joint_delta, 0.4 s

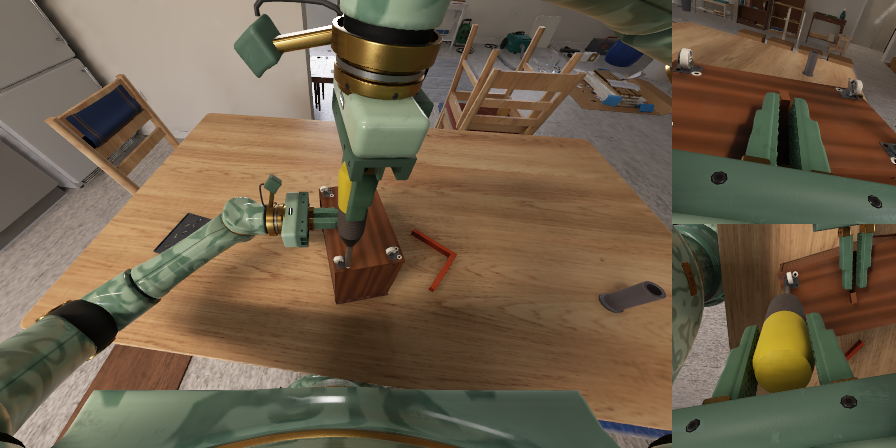R joints 117 20 -76 116 -105 117 -37, 336 -19 371, -2 9 -100, 99 13 0, 37. L joints 38 34 -50 103 -68 46 -90, 440 -16 194, 4 -100 -2, -100 -4 0, 10. Torso joints 297. Base. Head 0 54. Camera 156 0 563, 59 0 -81, 0 -100 0

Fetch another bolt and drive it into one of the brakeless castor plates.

R499497500499499498503463 L500500500499500500500500 B500500500 E500499
